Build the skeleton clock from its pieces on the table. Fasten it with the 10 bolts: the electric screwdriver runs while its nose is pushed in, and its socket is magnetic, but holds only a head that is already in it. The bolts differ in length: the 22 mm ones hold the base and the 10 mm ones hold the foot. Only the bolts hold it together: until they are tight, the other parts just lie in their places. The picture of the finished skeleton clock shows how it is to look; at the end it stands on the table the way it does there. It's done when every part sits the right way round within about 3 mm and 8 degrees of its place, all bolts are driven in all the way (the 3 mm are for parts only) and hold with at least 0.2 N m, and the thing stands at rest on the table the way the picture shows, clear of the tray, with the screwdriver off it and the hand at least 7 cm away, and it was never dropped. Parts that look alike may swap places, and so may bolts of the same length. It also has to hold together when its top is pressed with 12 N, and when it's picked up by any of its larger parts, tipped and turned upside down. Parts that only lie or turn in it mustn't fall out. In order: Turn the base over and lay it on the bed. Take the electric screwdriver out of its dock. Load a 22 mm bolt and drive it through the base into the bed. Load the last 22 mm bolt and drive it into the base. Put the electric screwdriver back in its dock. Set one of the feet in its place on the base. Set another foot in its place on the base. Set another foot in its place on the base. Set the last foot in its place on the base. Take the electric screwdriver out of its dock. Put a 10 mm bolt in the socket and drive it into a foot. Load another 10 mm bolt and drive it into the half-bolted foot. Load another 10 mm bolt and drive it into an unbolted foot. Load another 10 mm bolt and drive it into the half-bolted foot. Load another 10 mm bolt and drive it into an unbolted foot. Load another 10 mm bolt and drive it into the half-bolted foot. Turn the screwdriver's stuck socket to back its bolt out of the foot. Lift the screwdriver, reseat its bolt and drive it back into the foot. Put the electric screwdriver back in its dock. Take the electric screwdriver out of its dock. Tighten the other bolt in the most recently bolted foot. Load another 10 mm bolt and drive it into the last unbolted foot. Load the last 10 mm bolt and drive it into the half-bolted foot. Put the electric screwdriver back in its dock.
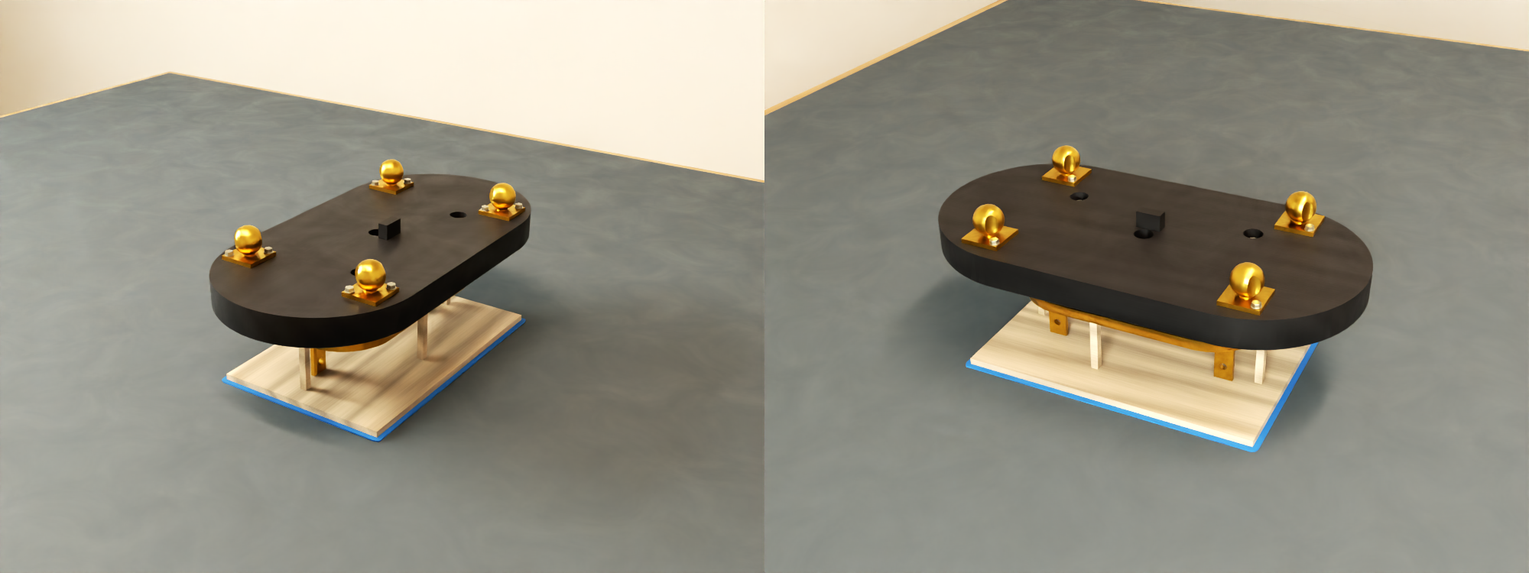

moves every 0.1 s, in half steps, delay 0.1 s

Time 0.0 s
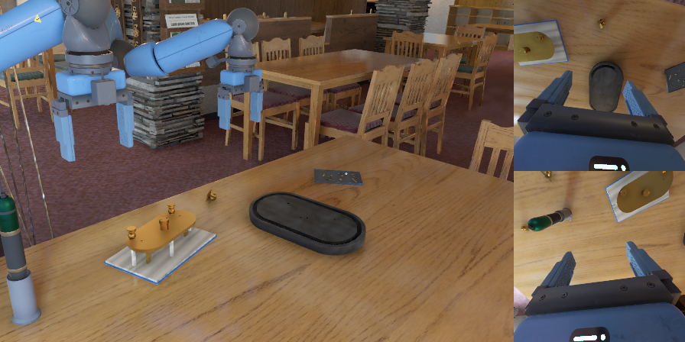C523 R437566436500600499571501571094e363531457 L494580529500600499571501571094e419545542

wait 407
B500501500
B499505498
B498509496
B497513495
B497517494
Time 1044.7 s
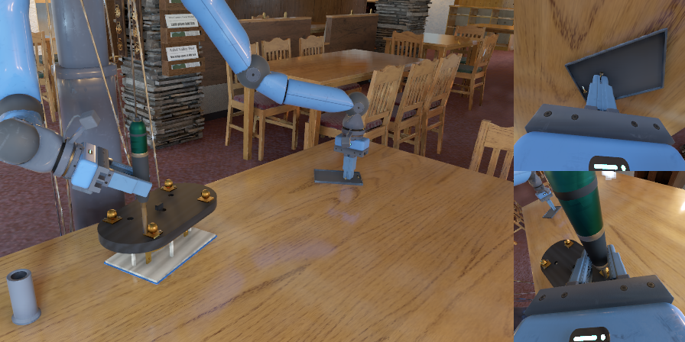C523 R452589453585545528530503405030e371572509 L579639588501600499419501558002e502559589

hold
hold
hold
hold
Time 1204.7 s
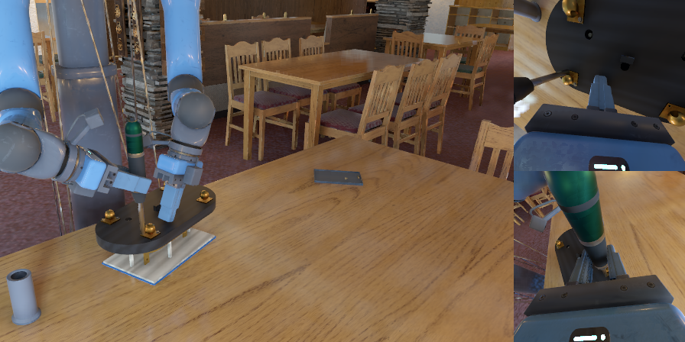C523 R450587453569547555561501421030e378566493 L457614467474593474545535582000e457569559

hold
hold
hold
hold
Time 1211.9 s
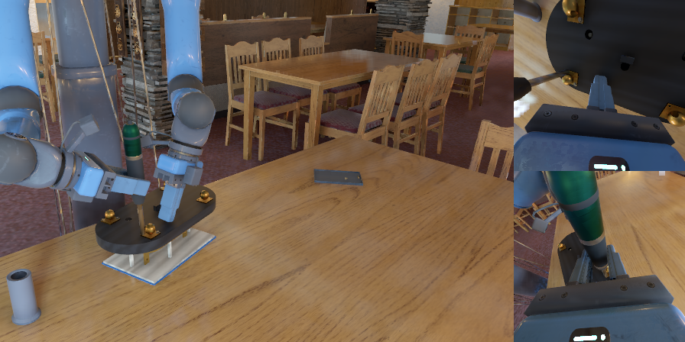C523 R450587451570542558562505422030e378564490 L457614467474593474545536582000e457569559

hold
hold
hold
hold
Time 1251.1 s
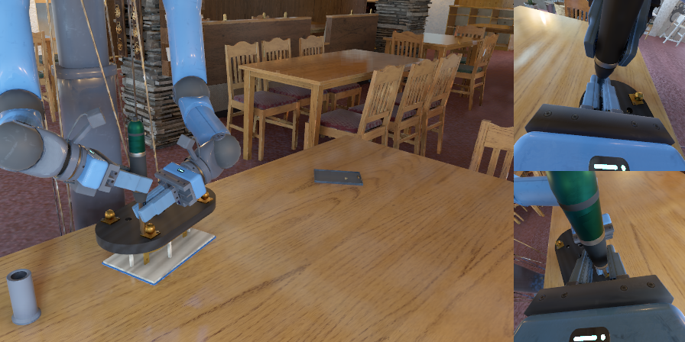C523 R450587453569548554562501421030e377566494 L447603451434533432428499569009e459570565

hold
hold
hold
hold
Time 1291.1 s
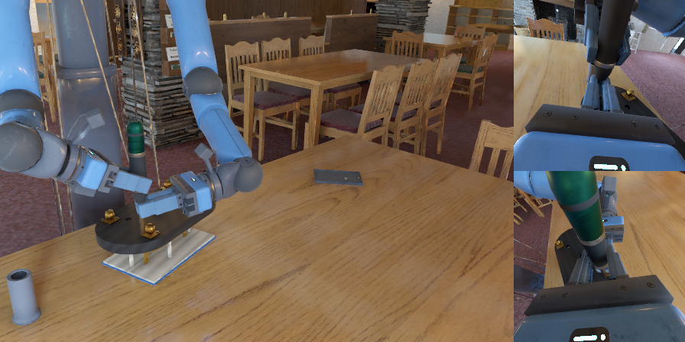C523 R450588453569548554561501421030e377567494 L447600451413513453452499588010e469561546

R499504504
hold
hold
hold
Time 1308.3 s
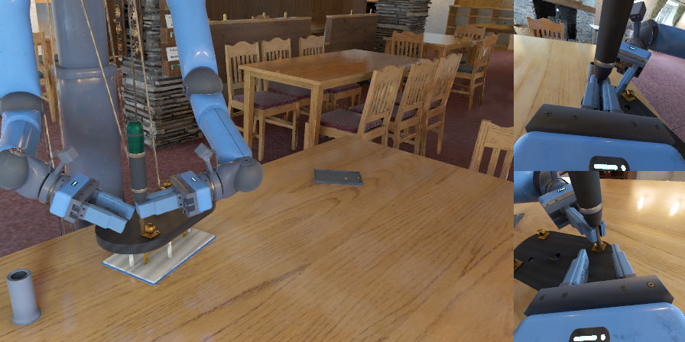C523 R442607453591541494494500400044e361574531 L447600451413513453452499588010e469561546

R514504500499506496500
R512504500499506496483
R512504500
R510504500500504498500
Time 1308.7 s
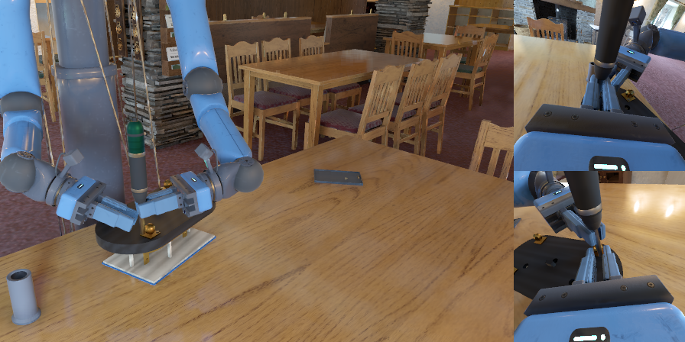C523 R445608452592538490489500401017e361574531 L447600451413513453452498588009e469561546

R508500499
R506500499
R504500499
R504500501
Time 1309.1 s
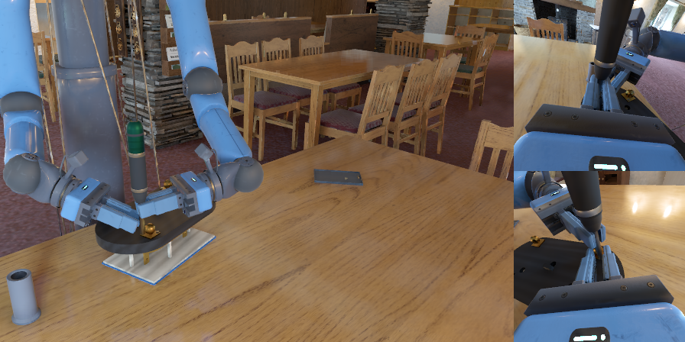C523 R447609452592538489488500401017e361574531 L447600451413513453452498588009e469561546

R504500501
R504500499
R504500499
R506502499
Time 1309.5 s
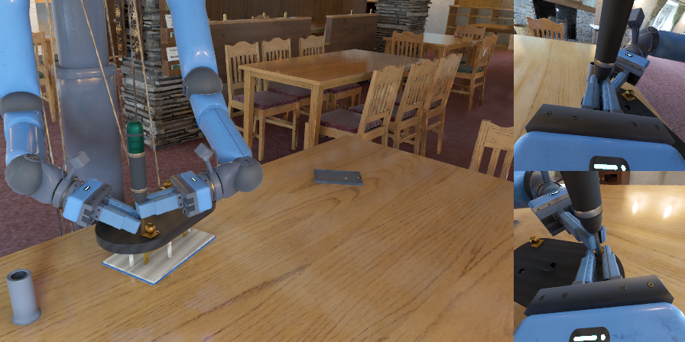C523 R448609452592538489488500401017e361574531 L447600451413513453452499588009e469561546

R506502501
R504500501
R502500502
hold
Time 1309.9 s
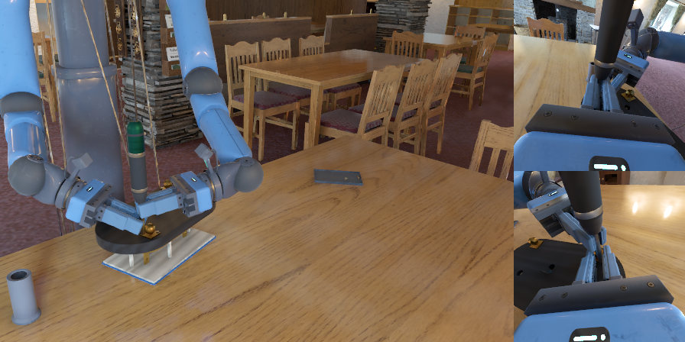C523 R449610452592538489488500401017e361574530 L447600451413513453452498588009e469561546

hold
hold
hold
hold
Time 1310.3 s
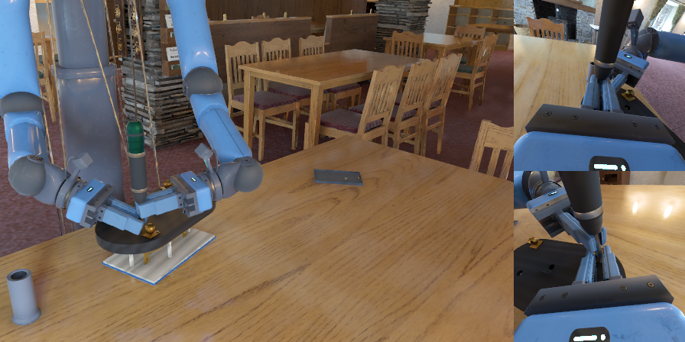C523 R449610452592538489488500401017e361574530 L447600451413513453452499588009e469561546

hold
hold
hold
hold
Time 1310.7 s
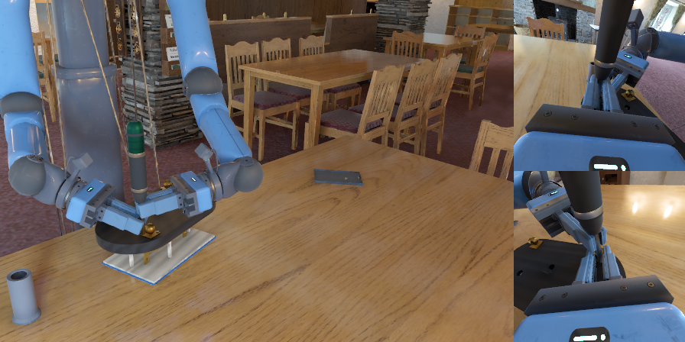C523 R449610452592538489488500401017e361574530 L447600451413513453452499588009e469561546

hold
hold
hold
hold
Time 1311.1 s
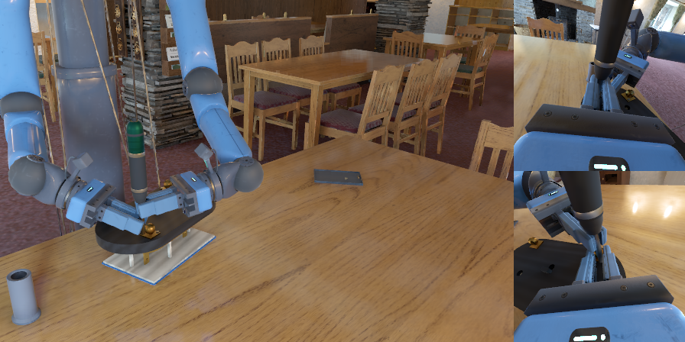C523 R449610452592538489488500401017e361574530 L447600451413513453452499588009e469561546

hold
hold
hold
hold
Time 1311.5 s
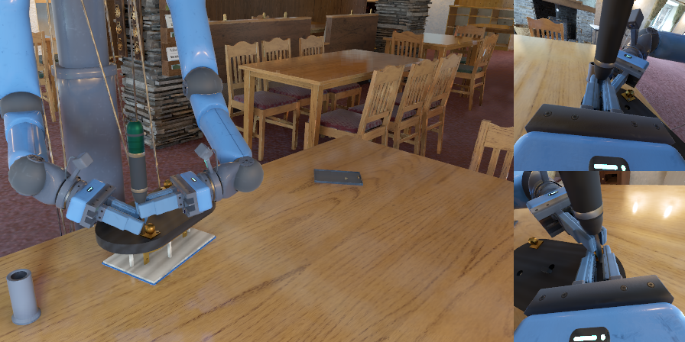C523 R449610452592538489488500401017e361574530 L447600451413513453452499588009e469561546

hold
hold
hold
hold
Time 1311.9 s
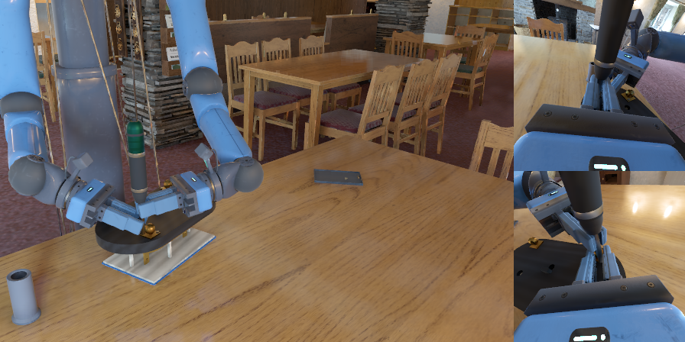C523 R449610452592538489488500401017e361574530 L447600451413513453452498588009e469561546

hold
hold
hold
hold
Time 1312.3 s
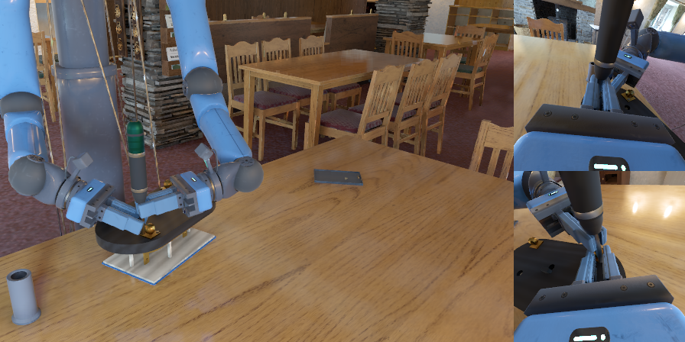C523 R449610452592538489488500401017e361574530 L447600451413513453452499588009e469561546

hold
hold
hold
hold
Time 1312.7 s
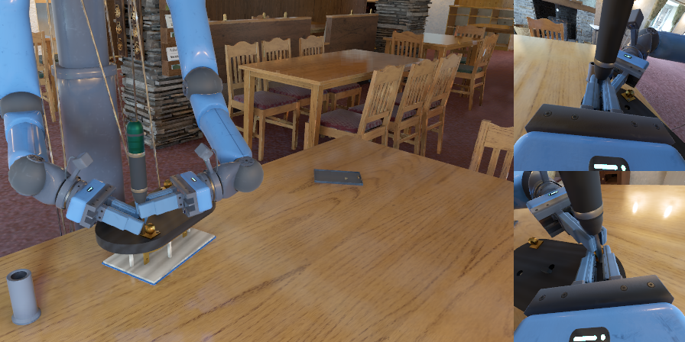C523 R449610452592538489488500401017e361574530 L447600451413513453452499588009e469561546

hold
hold
hold
hold
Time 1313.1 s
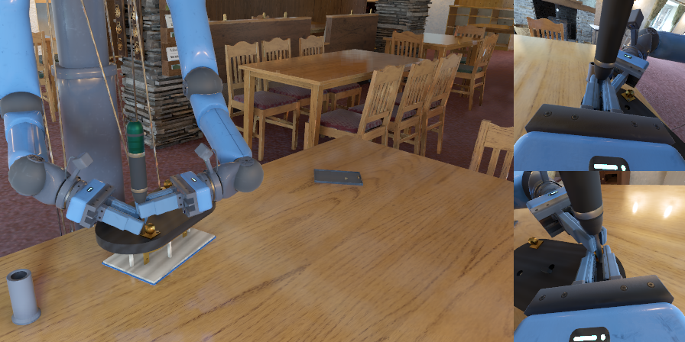C523 R449610452592538489488500401017e361574530 L447600451413513453452499588009e469561546

hold
hold
hold
hold
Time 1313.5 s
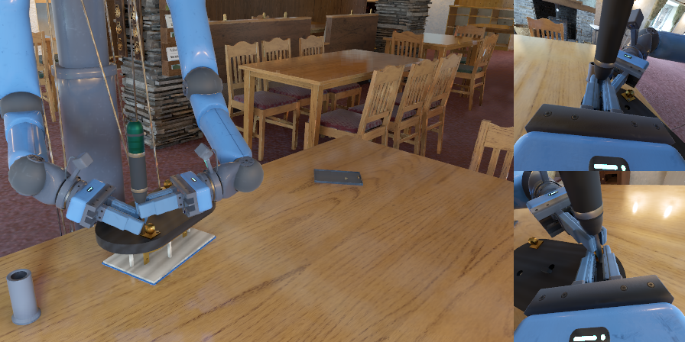C523 R449610452592538489488500401017e361574530 L447600451413513453452499588009e469561546

hold
hold
hold
hold
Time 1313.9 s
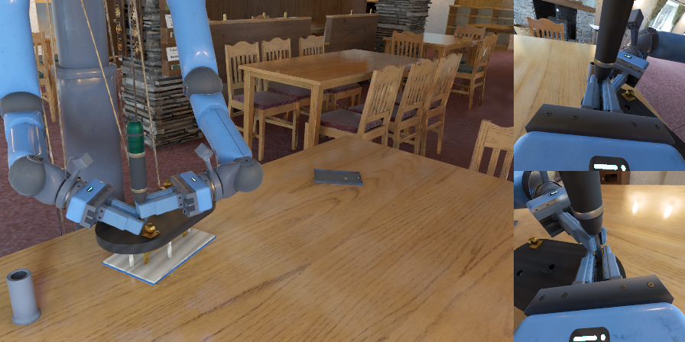C523 R449610452592538489488500401017e361574530 L447600451413513453452499588009e469561546

hold
hold
hold
hold
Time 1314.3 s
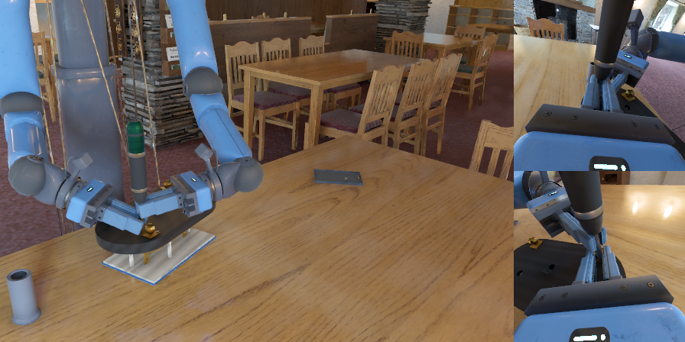C523 R449610452592538489488500401017e361574530 L447600451413513453452499588009e469561546

hold
hold
hold
hold
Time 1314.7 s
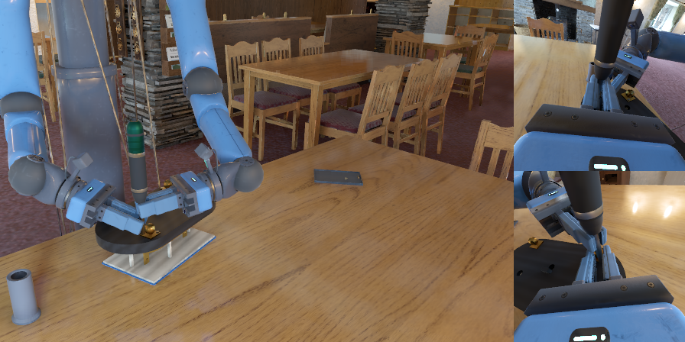C523 R449610452592538489488500401017e361574530 L447600451413513453452499588009e469561546

hold
hold
hold
R500502502500500500483
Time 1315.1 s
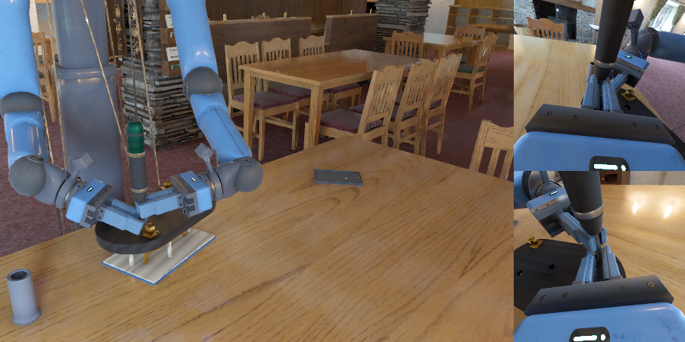C523 R449610452592538489488500401017e361574530 L447600451413513453452499588009e469561546

hold
hold
hold
hold
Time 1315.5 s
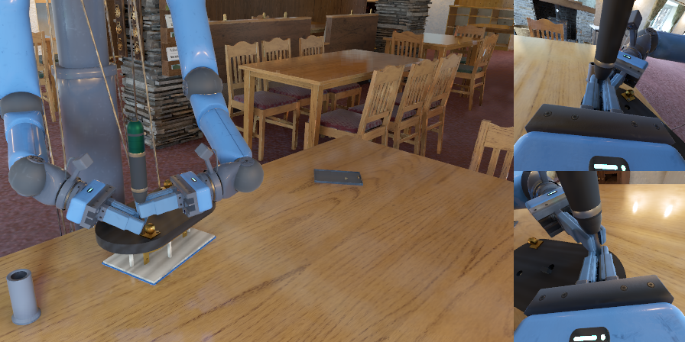C523 R449610452592538489488501401009e361574530 L447600451413512453452499588009e469561546

hold
hold
hold
hold
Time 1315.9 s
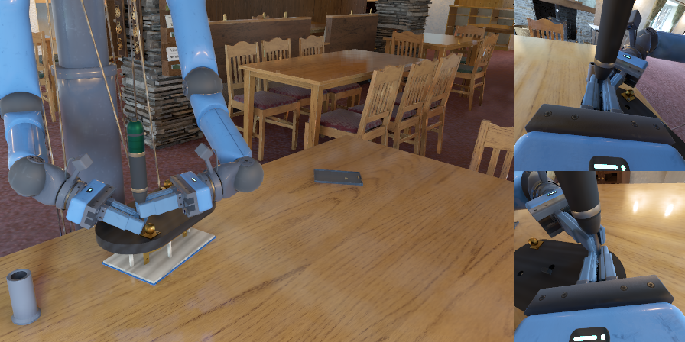C523 R449610452592538489488502401009e362574530 L447600451413512453452499588009e469561546

hold
hold
hold
hold
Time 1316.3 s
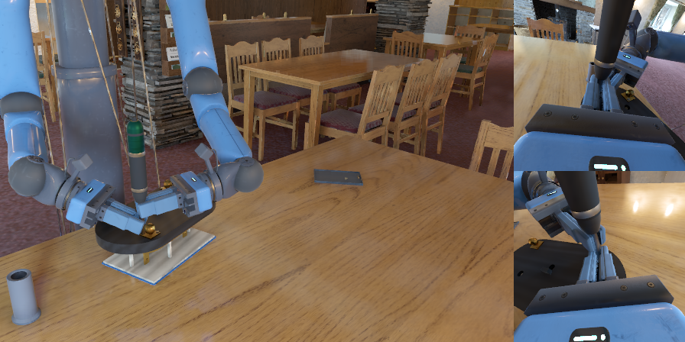C523 R449610452592538489488502401009e362574530 L447600451413513453452499588009e469561546

hold
hold
hold
hold
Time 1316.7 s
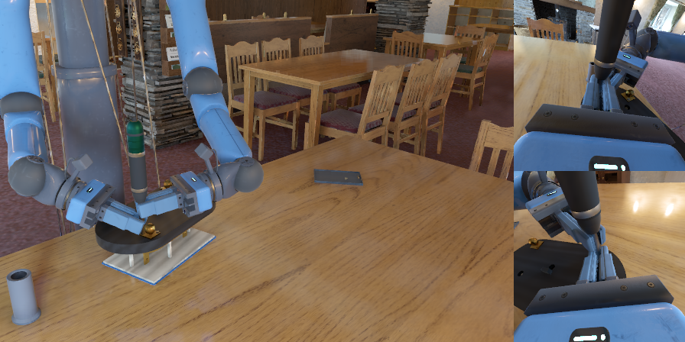C523 R449610452592538489488502401009e362574530 L447600451413513453452499588009e469561546

hold
hold
hold
hold
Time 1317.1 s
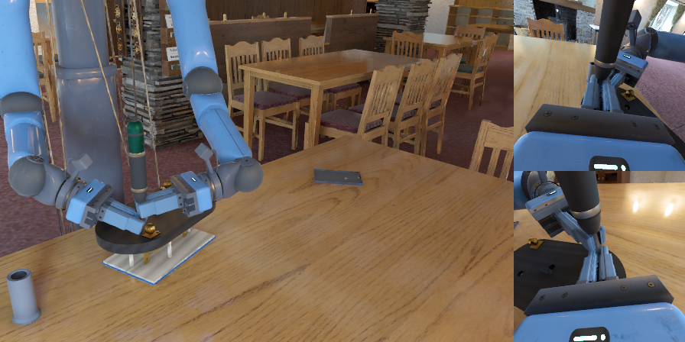C523 R449610452592538489488501401009e362574530 L447600451413512453452499588009e469561546

hold
hold
hold
hold
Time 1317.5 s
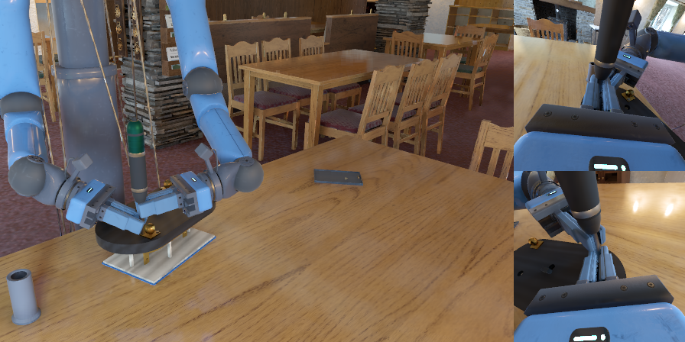C523 R449610452592538489488502401009e362574530 L447600451413513453452499588009e469561546

hold
hold
hold
hold
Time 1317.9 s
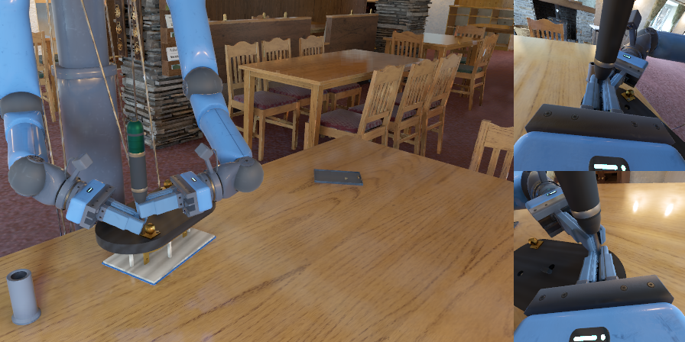C523 R449610452592538489488502401009e362574530 L447600451413513453452499588009e469561546

hold
hold
hold
hold
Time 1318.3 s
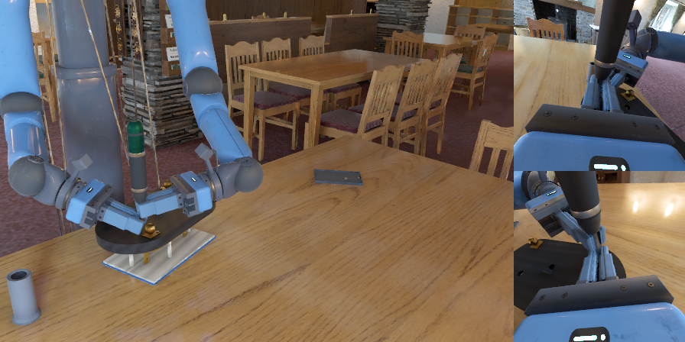C523 R449610452592538489488501401009e362574530 L447600451413512453452499588009e469561546

hold
hold
hold
hold
